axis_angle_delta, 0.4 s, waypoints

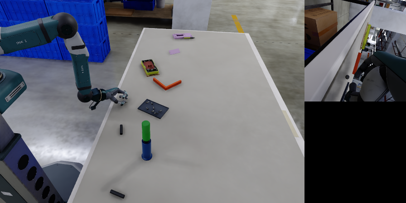R 359 -465 780, -6 -87 -49, 99 -12 10, 6, tips 17 32 106, 18 63 108, 6 43 74. Base. Camera -497 -729 1551, 74 10 -66, 14 -99 0

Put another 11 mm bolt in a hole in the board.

position: 0.5 0.2 -1.3; rotation: -0.89 0.28 0.37 5.1; gripper: 0.7; thumb: 0.0 0.0 0.0; index: -0.1 0.0 0.0; middle: 0.0 0.0 0.0
base: -0.1 0.0 0.0
